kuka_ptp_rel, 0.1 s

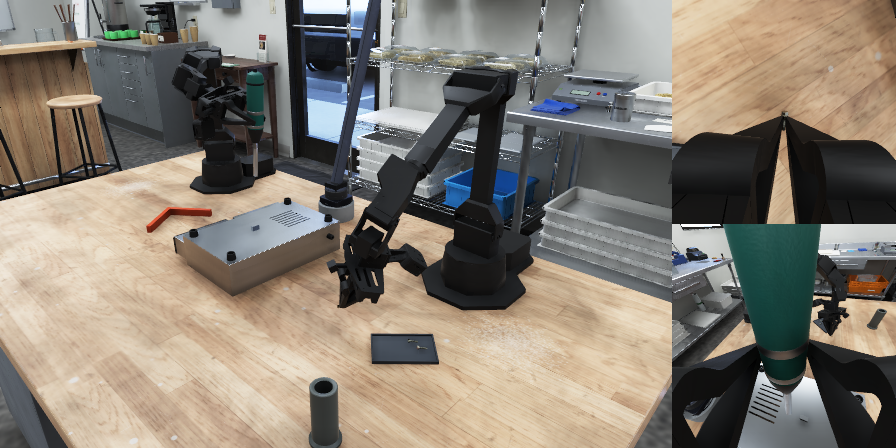R joints 50 13 76 63 63 104, 274 32 326, -30 86 -40, 94 33 0, 37. L joints 4 -3 131 26 48 133, 359 382 54, 8 -33 -94, -57 -79 23, 2. Camera 943 953 587, -64 -65 -41, -71 71 -2

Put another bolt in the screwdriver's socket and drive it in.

R: PTP_REL {A1 -0.43, A2 0.55, A3 -2.71, A4 -1.35, A5 -2.20, A6 3.46}
R: GRIP(27.0)
L: PTP_REL {A1 1.52, A2 1.01, A3 -1.10, A4 4.20, A5 1.23, A6 -4.37}
L: GRIP(0.0)
